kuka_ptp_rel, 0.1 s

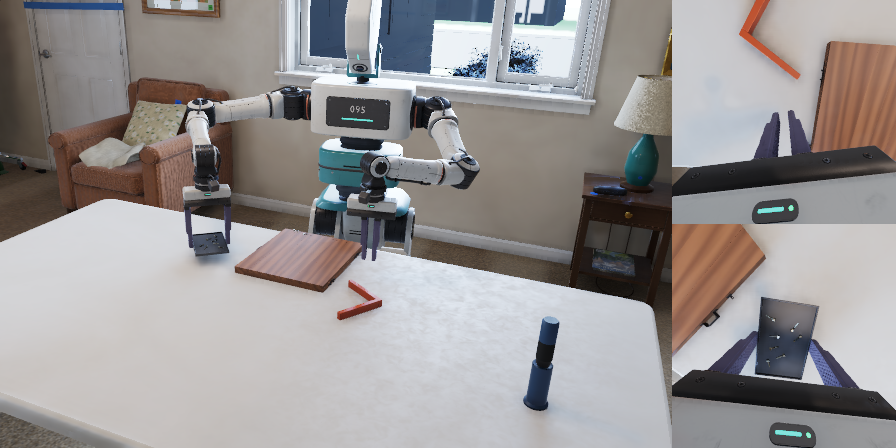R joints 84 57 -95 86 -92 79 -1, 504 -364 45, 1 1 -100, 50 -86 0, 96. L joints 68 21 -65 81 -113 102 53, 523 115 70, 0 -1 -100, 2 -100 1, 16. Torso joints 313. Base. Camera 2025 326 767, -91 -19 -37, -21 98 3

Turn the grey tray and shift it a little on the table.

R: PTP_REL {A1 -0.19, A2 -1.55, A3 0.38, A4 -2.61, A5 0.16, A6 0.26, A7 5.79}
R: GRIP(82.3)
